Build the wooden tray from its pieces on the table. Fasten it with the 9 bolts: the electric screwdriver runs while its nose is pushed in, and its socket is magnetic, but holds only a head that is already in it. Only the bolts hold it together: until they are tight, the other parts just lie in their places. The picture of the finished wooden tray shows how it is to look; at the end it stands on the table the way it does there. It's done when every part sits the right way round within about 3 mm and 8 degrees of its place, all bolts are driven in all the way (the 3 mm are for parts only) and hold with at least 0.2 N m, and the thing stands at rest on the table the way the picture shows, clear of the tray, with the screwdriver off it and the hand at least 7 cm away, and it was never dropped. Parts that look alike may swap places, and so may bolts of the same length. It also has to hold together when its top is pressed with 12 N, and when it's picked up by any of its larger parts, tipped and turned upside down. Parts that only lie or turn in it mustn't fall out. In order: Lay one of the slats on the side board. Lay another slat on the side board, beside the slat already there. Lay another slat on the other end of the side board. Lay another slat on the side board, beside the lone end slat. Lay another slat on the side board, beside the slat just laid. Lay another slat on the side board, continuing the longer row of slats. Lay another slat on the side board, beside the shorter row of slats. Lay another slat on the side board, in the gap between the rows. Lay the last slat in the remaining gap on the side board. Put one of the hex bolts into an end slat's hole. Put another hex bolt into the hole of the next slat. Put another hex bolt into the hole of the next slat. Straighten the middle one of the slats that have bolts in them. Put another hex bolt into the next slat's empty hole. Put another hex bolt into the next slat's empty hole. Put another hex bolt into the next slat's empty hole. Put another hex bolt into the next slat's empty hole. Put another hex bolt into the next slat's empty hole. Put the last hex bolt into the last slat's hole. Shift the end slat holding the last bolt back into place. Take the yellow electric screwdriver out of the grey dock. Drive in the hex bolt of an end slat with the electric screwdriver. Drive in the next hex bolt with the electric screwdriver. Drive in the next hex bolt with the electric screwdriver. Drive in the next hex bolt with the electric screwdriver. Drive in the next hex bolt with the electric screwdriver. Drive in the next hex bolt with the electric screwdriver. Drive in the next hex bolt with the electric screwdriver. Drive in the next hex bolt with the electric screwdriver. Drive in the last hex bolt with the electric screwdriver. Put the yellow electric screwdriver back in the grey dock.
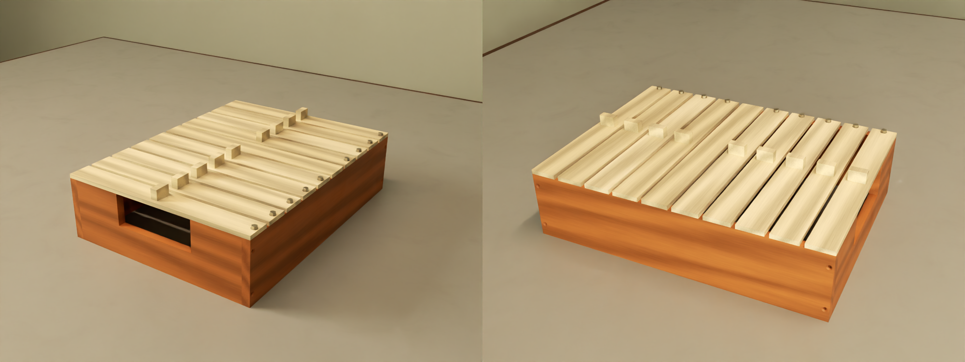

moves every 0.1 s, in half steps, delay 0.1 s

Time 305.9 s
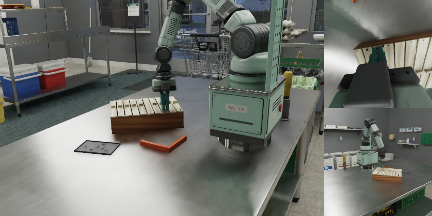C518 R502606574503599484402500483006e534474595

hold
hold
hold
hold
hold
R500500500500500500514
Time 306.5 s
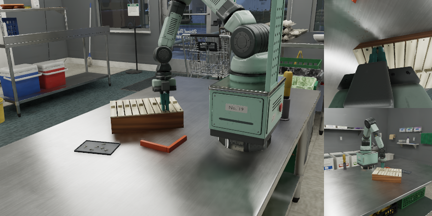C518 R502606574503599484402500483006e534474595

R500500500500500500507
hold
hold
hold
hold
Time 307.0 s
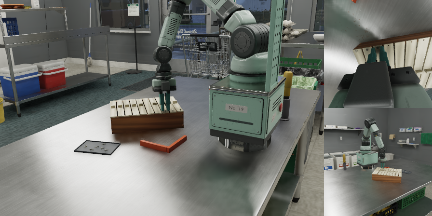C518 R502606574503599484402500483013e534475595

R500488500500504500511
R498466501502512499500
R500450506504528498500
R504448514504548500500
R503454523506564500500
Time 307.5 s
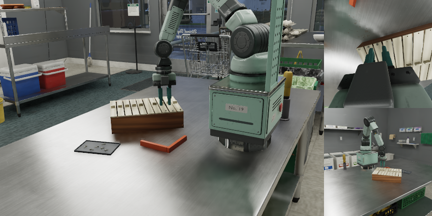C518 R502599575501599486400501497024e537470593

R504466531506570500500
R503478540507572497500
R504490542507572497500
R504496542505570496500
R505498543505570496500
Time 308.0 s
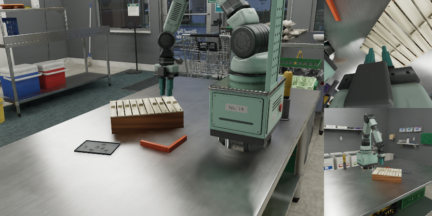C518 R503592585496600494423501563024e542460584

R504500546506570493500
R505502548506572493500
R507508547504566494500
R506516545502560495500
R506526534500544496500
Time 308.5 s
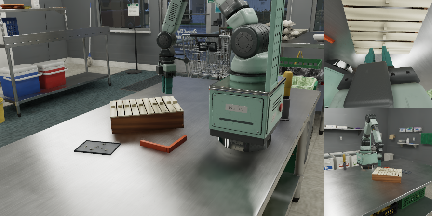C518 R505593597499600499473500596024e538461582

R505534522501526497500
R502530510502510499500
R502516504
R501504502
hold
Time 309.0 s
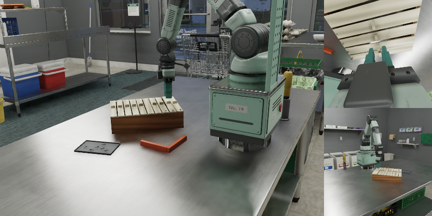C518 R505599600500600500485500599024e534466584

hold
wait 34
R500508500
R501524502
R501534502
R499532503
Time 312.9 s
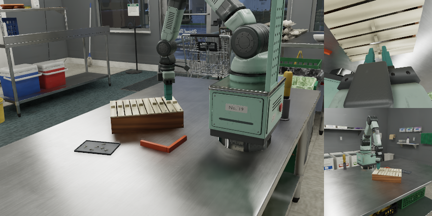C518 R505602600501600500485500599024e532467585

R498524501
hold
hold
hold
R500500500500500500476
hold
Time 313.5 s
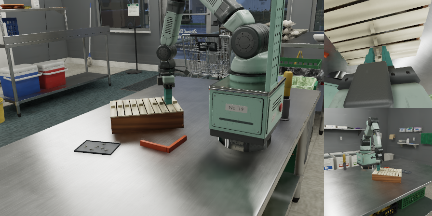C518 R505606601501600500485500599024e529471587

hold
hold
hold
hold
hold
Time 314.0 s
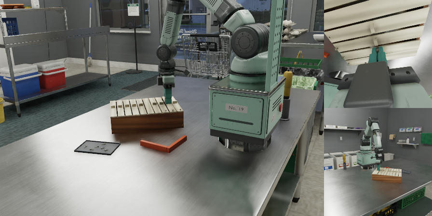C518 R505606600501600500485500599007e529471587

hold
hold
hold
hold
hold
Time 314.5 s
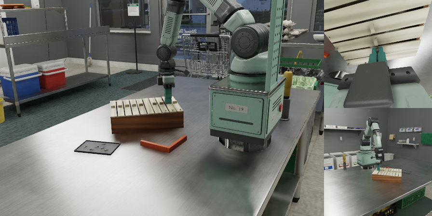C518 R505606600501600500485500599007e529471587

hold
hold
hold
hold
hold
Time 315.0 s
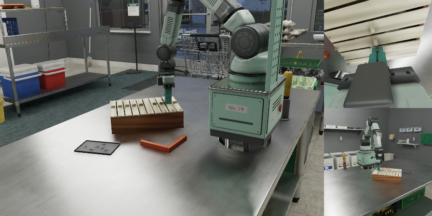C518 R505606600501600500485500599007e529471587

hold
hold
hold
hold
R500500500500498500500
hold
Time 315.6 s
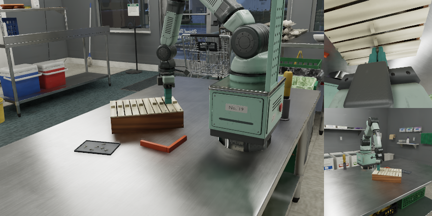C518 R505606601501600500485500599007e529471587

R497500499
hold
R499500498500498500500
hold
R500500500
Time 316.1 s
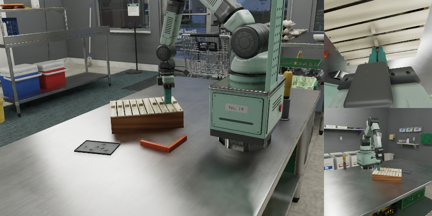C518 R505606600500600500483500599007e529471587

R500502500
R500504500
R500504500
hold
hold
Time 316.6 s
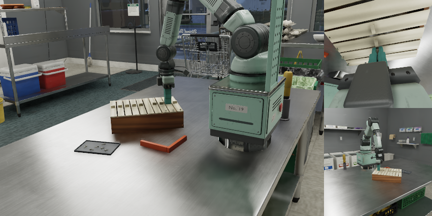C518 R505607600501600500483500599007e529471587

hold
hold
hold
hold
hold
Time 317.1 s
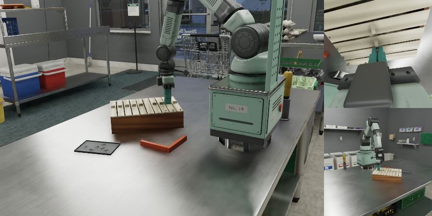C518 R505607600501600500483500599007e529471587

hold
hold
hold
hold
hold
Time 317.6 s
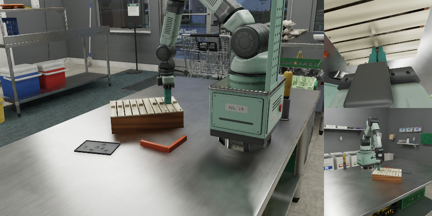C518 R505607600501600500483500599007e529471587

hold
hold
hold
hold
hold
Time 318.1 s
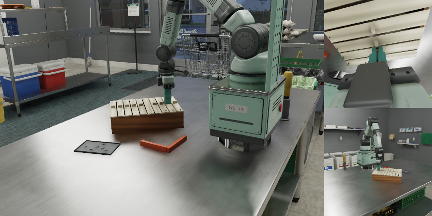C518 R505607600501600500483500599007e529471587

hold
hold
hold
hold
hold
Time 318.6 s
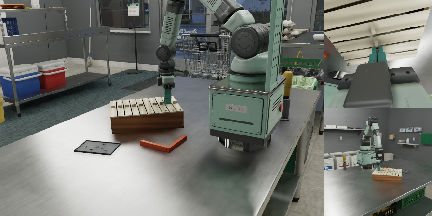C518 R505607600501600500483500599007e529471587

hold
hold
hold
hold
hold
